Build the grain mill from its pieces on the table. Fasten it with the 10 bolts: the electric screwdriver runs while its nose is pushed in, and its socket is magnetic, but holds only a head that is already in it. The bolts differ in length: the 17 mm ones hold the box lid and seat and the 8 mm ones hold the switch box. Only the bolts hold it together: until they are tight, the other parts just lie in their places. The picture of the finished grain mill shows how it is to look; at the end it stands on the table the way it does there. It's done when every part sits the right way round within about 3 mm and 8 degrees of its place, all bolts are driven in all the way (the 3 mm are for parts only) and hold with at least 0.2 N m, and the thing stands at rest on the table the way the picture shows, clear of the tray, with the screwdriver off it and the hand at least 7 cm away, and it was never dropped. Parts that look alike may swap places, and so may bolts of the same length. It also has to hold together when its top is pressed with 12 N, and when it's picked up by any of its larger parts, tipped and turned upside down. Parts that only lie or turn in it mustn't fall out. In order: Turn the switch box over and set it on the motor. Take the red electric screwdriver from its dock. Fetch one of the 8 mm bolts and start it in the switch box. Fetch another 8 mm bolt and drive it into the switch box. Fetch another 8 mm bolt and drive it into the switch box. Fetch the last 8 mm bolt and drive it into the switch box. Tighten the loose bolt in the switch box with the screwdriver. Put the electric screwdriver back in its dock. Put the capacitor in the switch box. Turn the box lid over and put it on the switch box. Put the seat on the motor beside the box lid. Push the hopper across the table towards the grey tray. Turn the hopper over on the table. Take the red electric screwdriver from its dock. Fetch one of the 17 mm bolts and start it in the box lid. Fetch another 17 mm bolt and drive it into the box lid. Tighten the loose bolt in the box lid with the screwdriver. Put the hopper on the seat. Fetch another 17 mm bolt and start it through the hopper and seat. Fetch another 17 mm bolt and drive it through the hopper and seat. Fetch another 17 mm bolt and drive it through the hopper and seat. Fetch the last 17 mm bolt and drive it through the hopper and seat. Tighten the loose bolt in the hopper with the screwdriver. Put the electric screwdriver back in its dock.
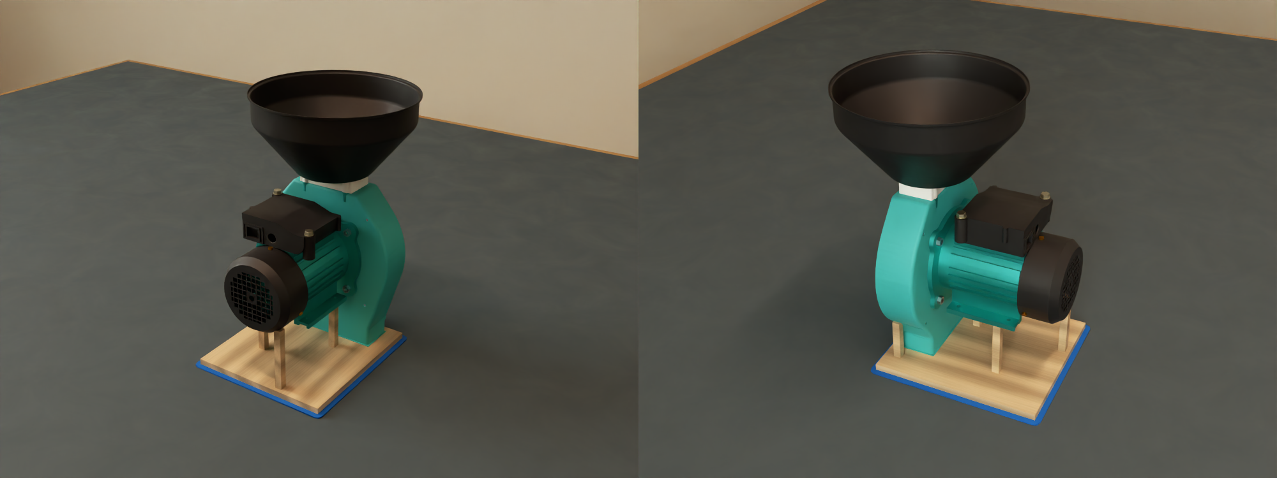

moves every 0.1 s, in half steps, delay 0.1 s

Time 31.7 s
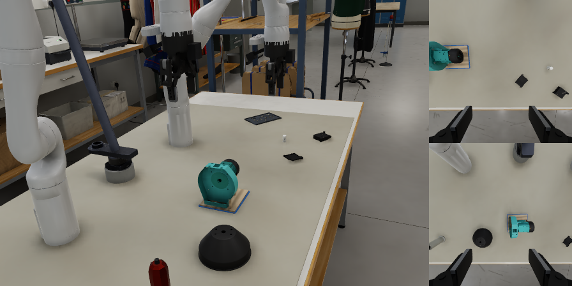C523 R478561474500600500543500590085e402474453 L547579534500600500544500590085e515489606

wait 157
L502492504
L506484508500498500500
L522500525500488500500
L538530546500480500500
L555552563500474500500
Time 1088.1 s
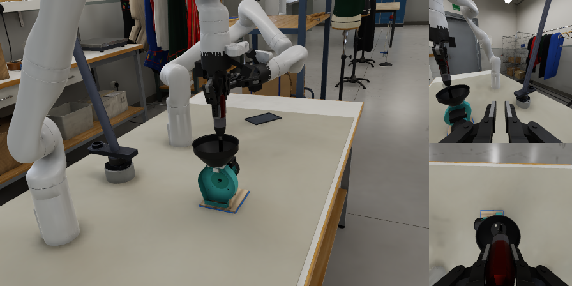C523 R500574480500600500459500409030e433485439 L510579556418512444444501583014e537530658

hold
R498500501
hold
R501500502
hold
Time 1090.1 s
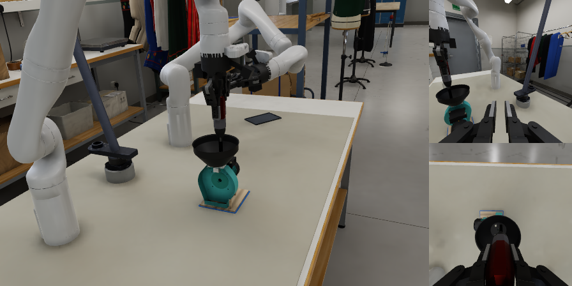C523 R500575480500600500459500409030e433485439 L510579556418512444444501583014e537530658

hold
R500502500
R500504500
R500506500
R500510500
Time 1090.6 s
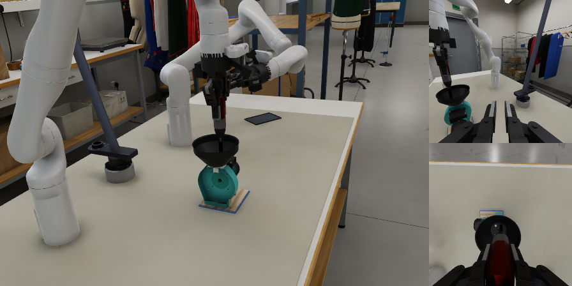C523 R500575480500600500459500409030e433485439 L510579556418512444444501583014e537530658

R500512500
R500512500
R500514500
R498516501
R500518500e504504489
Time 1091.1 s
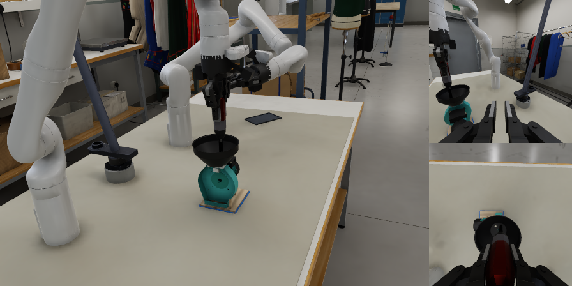C523 R500576480500600500459500409030e434485439 L510579556418512444444501583014e537530658

R499520498
hold
hold
hold
hold
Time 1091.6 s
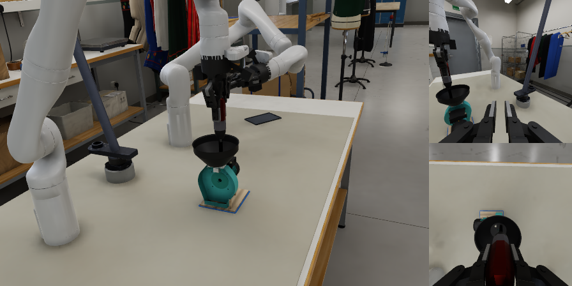C523 R500576480500600500459500409030e434486438 L510579556418512444444501583014e537530658

hold
hold
hold
hold
R499518498
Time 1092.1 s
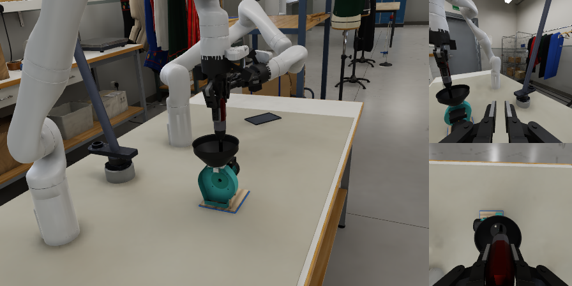C523 R500576480500600500459500409030e434486438 L510579556418512444444501583014e537530658

hold
hold
hold
hold
hold
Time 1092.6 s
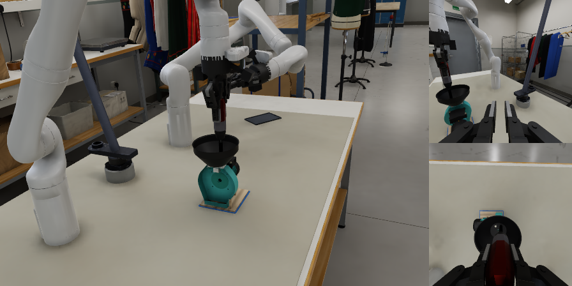C523 R500577480500600500459500409030e434486438 L510579556418512444444501583014e537530658

hold
hold
hold
hold
hold
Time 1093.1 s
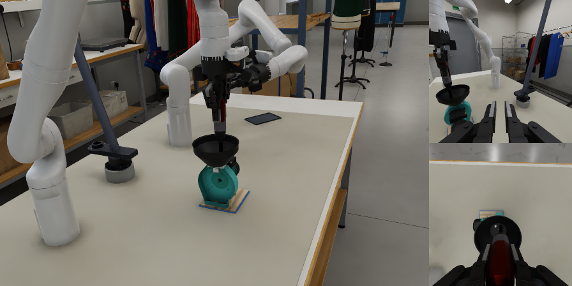C523 R500577480500600500459500409030e434486438 L510579556418512444444501583014e537530658

hold
hold
hold
hold
hold
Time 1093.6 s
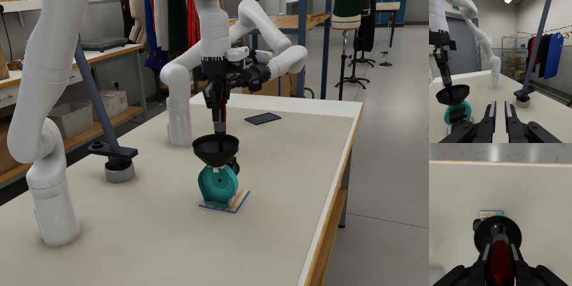C523 R500577480500600500459500409030e434486438 L510579556418512444444501583014e537530658

hold
hold
hold
hold
hold
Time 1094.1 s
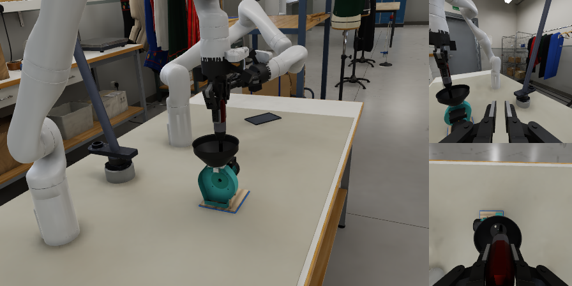C523 R500577480500600501459501409030e434486438 L510579556418512444444501583014e537530658

hold
hold
hold
hold
hold
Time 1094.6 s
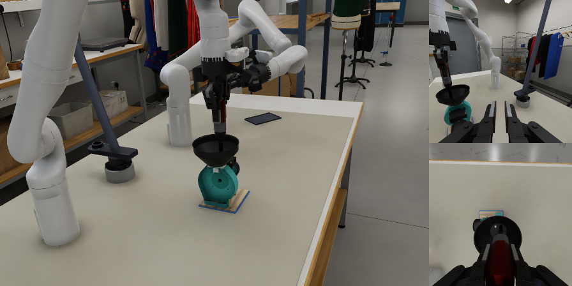C523 R500577480500600500459500409030e434486438 L510579556418512444444501583014e537530658

hold
hold
hold
hold
hold
